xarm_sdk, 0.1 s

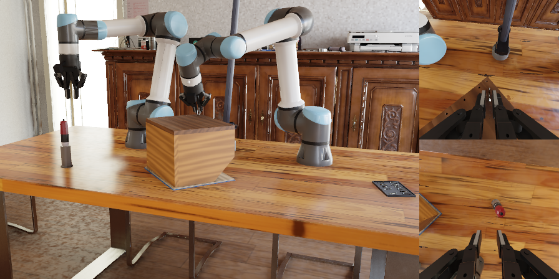R 479 -482 302, 0 0 -100, 11 -99 0, 27. L 279 -30 240, -61 -8 -79, -14 99 0, 10. Camera 1868 603 491, -92 -33 -22, -34 94 0
right.set_servo_cartesian([479.4, -481.8, 302.1, -180.0, -0.2, 6.5])
right.set_gripper_position(272)
left.set_servo_cartesian([279.0, -29.8, 240.1, 179.8, -38.1, -171.8])
left.set_gripper_position(102)

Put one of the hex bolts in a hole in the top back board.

right.set_servo_cartesian([479.3, -481.9, 302.2, -179.8, -0.2, 6.6])
left.set_servo_cartesian([279.0, -29.8, 236.1, 179.8, -38.0, -171.8])
